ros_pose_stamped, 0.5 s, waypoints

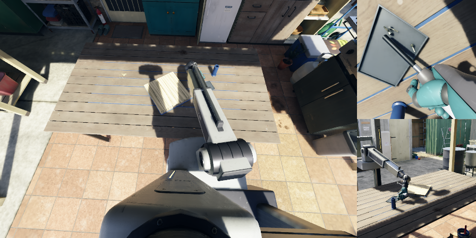R 756 -39 40, 36 -89 -28, 9 33 -94, 0, tips 35 65 101, 18 32 74, 5 29 74, -8 26 68, -20 27 68. Base. Camera 10 173 884, 36 1 -93, 3 -100 0
pose: {position: {x: 0.7558, y: -0.0387, z: 0.0402}, orientation: {x: -0.070, y: 0.796, z: -0.576, w: 0.174}}
gripper: {position: 0.0000}
thumb: {thumb_x: 0.0354, thumb_y: 0.0654, thumb_z: 0.1014}
index: {index_x: 0.0183, index_y: 0.0318, index_z: 0.0744}
middle: {middle_x: 0.0051, middle_y: 0.0291, middle_z: 0.0739}
ring: {ring_x: -0.0081, ring_y: 0.0261, ring_z: 0.0683}
little: {little_x: -0.0198, little_y: 0.0273, little_z: 0.0681}
base: {forward: 0.0000, left: 0.0000, turn_left: 0.000}

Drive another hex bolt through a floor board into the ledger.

pose: {position: {x: 0.7555, y: -0.0385, z: 0.0348}, orientation: {x: -0.070, y: 0.797, z: -0.574, w: 0.173}}
thumb: {thumb_x: 0.0342, thumb_y: 0.0674, thumb_z: 0.1013}
index: {index_x: 0.0196, index_y: 0.0318, index_z: 0.0740}
middle: {middle_x: 0.0052, middle_y: 0.0291, middle_z: 0.0738}
ring: {ring_x: -0.0087, ring_y: 0.0280, ring_z: 0.0564}
little: {little_x: -0.0178, little_y: 0.0283, little_z: 0.0471}
base: {forward: 0.0001, left: 0.0001, turn_left: 0.000}
